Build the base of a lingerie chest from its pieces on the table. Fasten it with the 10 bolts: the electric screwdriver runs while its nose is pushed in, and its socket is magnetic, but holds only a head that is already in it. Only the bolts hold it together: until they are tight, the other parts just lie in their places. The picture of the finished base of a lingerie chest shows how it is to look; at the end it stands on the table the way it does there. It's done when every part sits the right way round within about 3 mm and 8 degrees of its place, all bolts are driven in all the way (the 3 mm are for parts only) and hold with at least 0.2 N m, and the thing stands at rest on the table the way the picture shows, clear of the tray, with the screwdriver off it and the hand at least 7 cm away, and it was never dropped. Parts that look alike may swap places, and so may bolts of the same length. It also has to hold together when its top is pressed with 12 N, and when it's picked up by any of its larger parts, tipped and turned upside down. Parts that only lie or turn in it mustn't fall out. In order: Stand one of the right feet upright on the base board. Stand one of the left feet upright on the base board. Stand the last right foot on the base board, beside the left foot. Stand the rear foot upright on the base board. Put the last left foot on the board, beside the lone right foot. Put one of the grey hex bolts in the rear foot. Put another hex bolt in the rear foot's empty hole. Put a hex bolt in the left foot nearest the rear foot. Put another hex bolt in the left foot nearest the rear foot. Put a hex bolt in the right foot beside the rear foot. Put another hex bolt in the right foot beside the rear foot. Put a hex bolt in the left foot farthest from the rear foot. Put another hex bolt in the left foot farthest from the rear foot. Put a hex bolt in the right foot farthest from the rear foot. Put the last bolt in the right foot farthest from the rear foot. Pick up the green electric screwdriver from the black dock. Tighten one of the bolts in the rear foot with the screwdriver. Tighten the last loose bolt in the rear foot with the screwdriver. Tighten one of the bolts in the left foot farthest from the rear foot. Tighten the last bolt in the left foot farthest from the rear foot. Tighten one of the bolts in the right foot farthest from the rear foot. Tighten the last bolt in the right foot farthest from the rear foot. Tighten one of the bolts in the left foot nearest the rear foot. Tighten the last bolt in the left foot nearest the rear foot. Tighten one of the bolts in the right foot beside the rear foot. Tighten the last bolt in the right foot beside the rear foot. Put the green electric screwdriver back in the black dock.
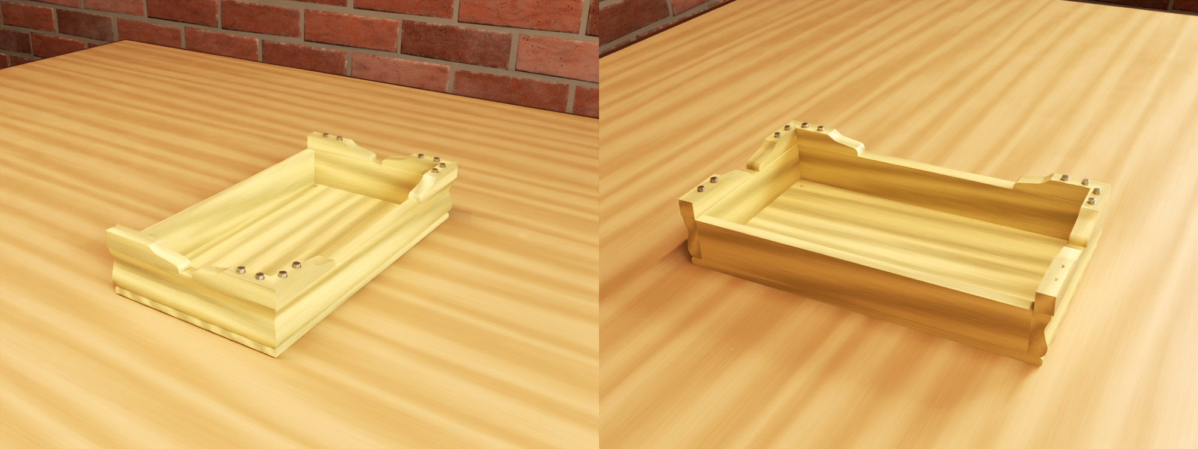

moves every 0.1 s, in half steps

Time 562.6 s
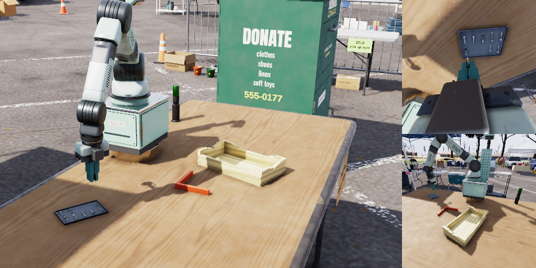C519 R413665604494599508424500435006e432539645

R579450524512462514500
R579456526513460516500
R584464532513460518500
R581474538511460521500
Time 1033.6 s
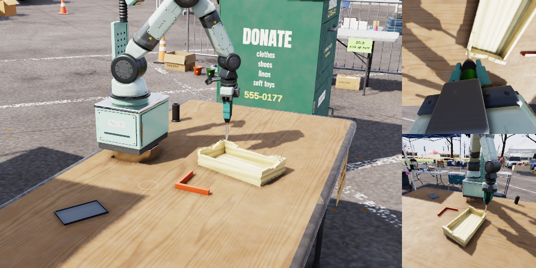C519 R530649725501600499475500403033e486523708

R500502500
R502504500
R500506500
R500506500
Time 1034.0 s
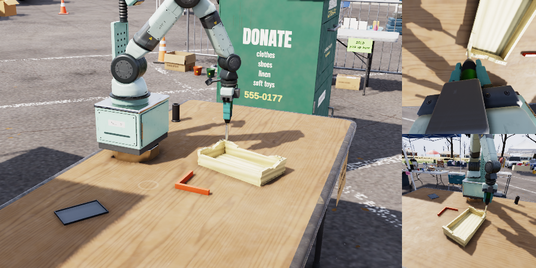C519 R530650725500600499475499403033e486524708

R500508500
R500508500
R500508500
R500510500
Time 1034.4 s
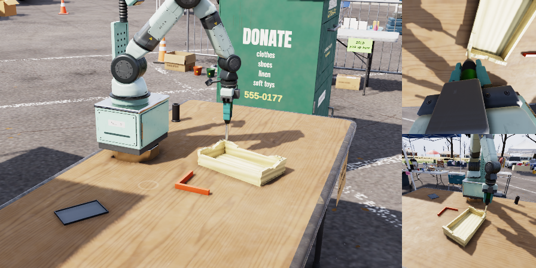C519 R530650725500600499475499403033e487524708

hold
hold
hold
hold
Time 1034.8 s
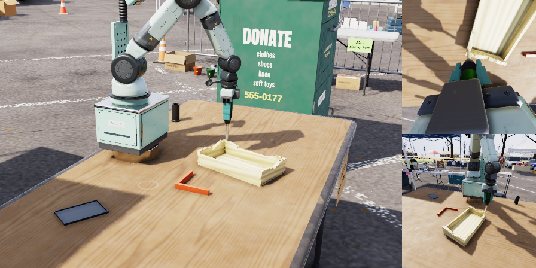C519 R530651725500600499475499403033e487524708

hold
hold
hold
R500508500
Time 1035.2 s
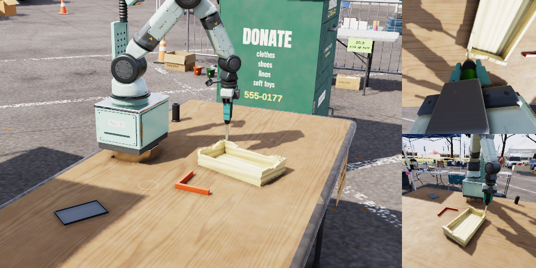C519 R530651725500600499475499403033e487525708

hold
R500506498
hold
hold
